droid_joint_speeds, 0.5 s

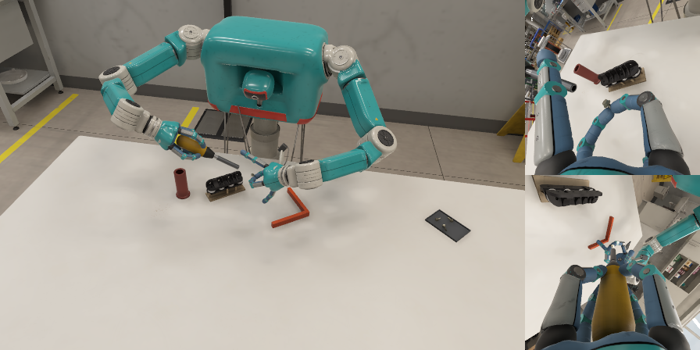R joints 70 44 -52 79 129 -73 -49, 494 -69 998, -25 81 -53, 14 58 81, 28, tips 0 -19 123, 21 0 122, 0 22 122, -21 0 122. L joints 50 40 -42 85 -64 75 -162, 450 84 890, -29 -82 -50, -94 34 -1, 0, tips 0 6 110, 89 0 114, 0 -6 110, -85 0 117. Torso joints 396. Base. Camera 1302 339 1649, -74 -20 -64, -27 96 2

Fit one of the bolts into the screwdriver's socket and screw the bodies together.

[0.26, -0.12, -0.08, -0.04, -0.21, -0.13, -0.12, 0.89, 0.000, 0.000, 0.000, 0.000, 0.000, 0.000, 0.000, 0.000, 0.000, 0.000, 0.000, 0.000, 0.00, 0.00, 0.00, 0.00, 0.00, 0.00, 0.00, 1.00, 0.000, 0.000, 0.000, 0.000, 0.000, 0.000, 0.000, 0.000, 0.000, 0.000, 0.000, 0.000, 0.000, 0.000, 0.000, 0.000]
